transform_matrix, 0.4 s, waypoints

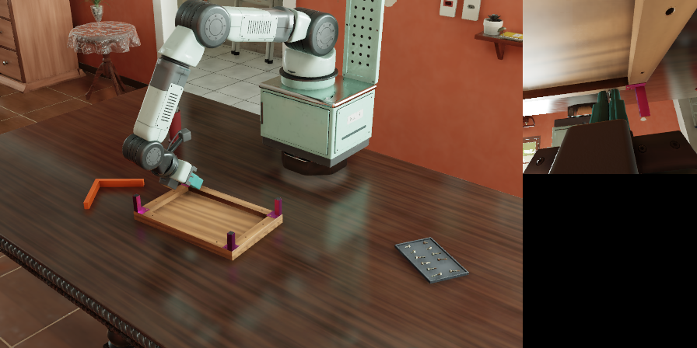R 378 -106 45, -74 -4 -68, 9 -100 -4, 6. Camera 1365 983 815, -67 -58 -46, -65 76 0
matrix: 0.671 0.088 -0.736 0.378 0.087 -0.995 -0.039 -0.106 -0.736 -0.038 -0.676 0.045; gripper: 0.006

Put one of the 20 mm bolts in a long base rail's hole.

matrix: 0.674 0.097 -0.732 0.377 0.073 -0.995 -0.065 -0.104 -0.735 -0.010 -0.678 0.045; gripper: 0.004
